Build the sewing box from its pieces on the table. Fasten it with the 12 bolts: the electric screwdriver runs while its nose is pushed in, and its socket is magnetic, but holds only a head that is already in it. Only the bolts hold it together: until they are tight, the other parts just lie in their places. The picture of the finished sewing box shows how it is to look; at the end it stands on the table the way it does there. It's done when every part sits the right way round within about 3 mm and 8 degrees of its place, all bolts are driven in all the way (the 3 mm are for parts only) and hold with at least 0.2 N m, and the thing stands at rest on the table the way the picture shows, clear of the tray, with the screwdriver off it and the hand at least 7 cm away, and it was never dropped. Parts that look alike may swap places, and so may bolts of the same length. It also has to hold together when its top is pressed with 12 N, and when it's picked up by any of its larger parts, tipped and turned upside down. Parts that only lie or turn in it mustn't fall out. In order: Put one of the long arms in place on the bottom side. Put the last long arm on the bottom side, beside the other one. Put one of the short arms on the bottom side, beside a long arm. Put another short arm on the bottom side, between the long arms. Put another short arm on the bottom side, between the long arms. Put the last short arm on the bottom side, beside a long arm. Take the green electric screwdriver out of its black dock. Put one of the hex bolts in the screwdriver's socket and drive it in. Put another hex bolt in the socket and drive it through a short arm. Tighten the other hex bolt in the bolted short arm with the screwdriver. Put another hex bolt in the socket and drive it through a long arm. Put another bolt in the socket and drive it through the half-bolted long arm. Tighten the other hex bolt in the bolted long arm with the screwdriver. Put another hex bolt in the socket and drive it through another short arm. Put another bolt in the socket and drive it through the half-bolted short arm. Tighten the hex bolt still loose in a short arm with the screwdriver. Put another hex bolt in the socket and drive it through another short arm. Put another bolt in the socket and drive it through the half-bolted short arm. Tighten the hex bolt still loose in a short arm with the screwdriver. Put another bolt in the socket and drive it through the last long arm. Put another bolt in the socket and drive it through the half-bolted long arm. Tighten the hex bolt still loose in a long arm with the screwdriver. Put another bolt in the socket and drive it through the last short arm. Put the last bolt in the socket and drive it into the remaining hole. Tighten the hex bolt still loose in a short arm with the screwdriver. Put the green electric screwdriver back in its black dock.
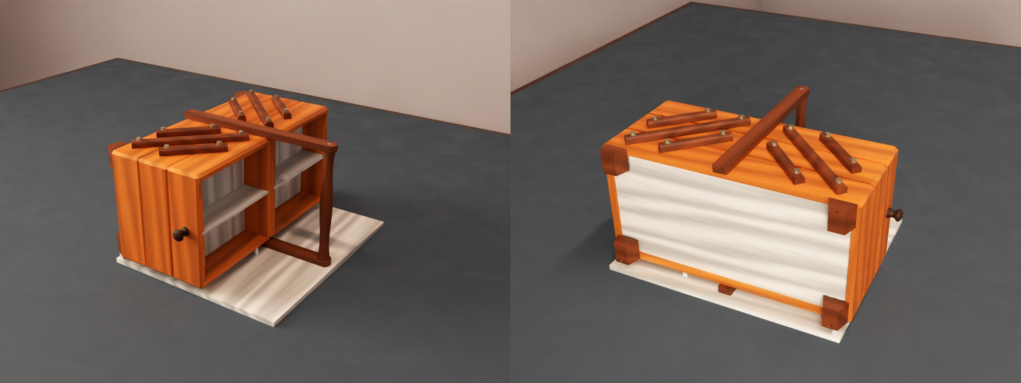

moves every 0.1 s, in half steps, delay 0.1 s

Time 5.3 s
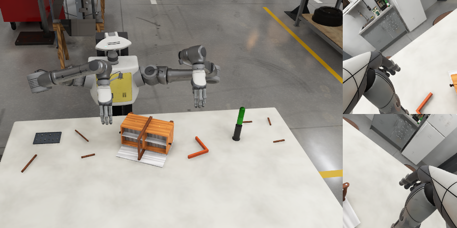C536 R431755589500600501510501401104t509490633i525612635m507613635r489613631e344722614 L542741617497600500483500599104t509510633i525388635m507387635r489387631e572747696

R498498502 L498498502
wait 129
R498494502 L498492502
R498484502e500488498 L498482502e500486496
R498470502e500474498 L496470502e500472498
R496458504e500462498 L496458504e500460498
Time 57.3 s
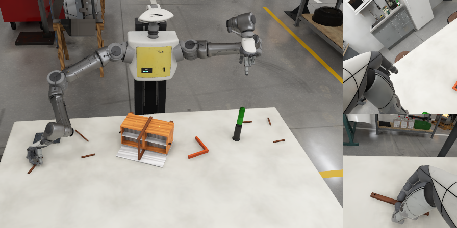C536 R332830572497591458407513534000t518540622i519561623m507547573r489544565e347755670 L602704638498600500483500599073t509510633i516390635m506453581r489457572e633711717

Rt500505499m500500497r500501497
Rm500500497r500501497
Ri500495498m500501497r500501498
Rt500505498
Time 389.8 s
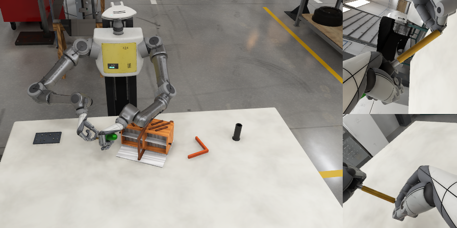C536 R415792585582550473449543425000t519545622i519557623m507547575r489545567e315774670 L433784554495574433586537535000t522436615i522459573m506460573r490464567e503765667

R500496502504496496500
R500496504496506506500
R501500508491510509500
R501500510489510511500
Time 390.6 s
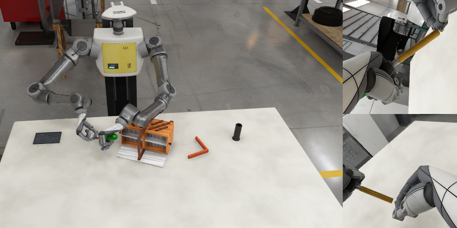C536 R414793586579552468445539426000t519545622i519557623m507547575r489545567e315776671 L433784554495574434586537535000t522436615i522459573m506460573r490464567e503765667

R502498502
R502498502 Lr498489491
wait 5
Lm499491488
hold
hold
hold
Lm500491488
hold
Lr499489491
hold
hold
hold
Lm501491488r500489492
R498500504500496502500
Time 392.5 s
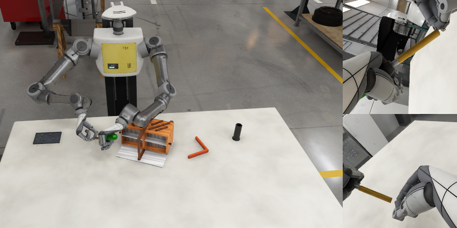C536 R414793586579552469445539426000t519545622i519557623m507547575r489545567e315776671 L433784554495574433586537535000t522436615i522459573m506460573r490464567e503765667

R494502506502490502500
R480506507502474506500e465462508
R465510508501458510500
R453514513503448514500
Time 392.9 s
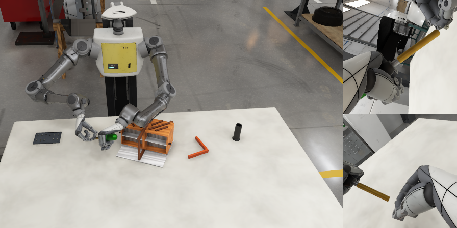C536 R411795587581555480455538419000t519545622i519557623m507547575r489545567e308769673 L433784554495574433586537535000t522436615i522459573m506460574r490464568e503765667

R451516517501442514500 Lr499489491
R451514517499440514500
R451514517497440516500 Lm500491488
R451512517495440516500 Lr498489491
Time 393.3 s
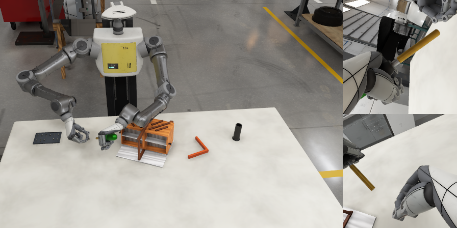C536 R400800592576564514488535407000t519546622i519557623m507547575r489545567e300753675 L433784554495574433586537535000t522436615i522459573m506460574r490464568e503765667

R453512519495440516500
R455512519493440514500
R459512519491438513500
R461512521491438511500
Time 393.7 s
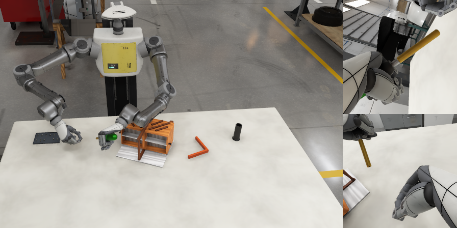C536 R389804597557572540526530408000t519546622i519557623m507547575r489545567e301748673 L433784554495574433586537535000t522436615i522459573m506460574r490464567e503765667

R458512523489440511500
R458516523487438509500 Lm499491488
R458518525487438509500 Li500492487
R458518525488438507500
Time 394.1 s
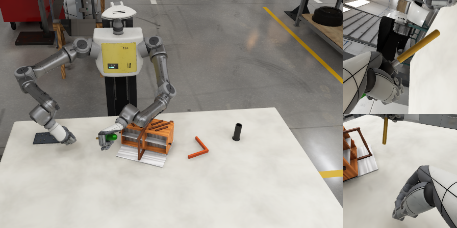C536 R377809602526580553566525429000t519546622i519557623m507547575r489545567e304751670 L433784554495574433586537535000t522436615i522459573m505460574r490464567e503765667

R458518523486440505500
R456518523486440503500
R456516525486438503500 Lm500491488
R456516527486438501500
